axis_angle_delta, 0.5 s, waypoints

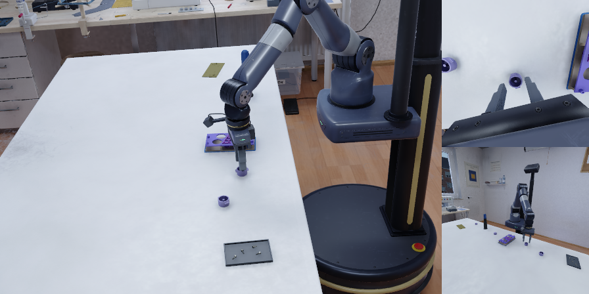R 456 354 45, -1 0 -100, 18 -98 0, 42. Base. Camera 443 1707 900, 4 -86 -51, -100 -1 -8

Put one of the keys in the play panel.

position: -0.1 -0.1 -1.7; rotation: -0.23 0.21 -0.95 0.2
base: 0.0 0.0 0.0
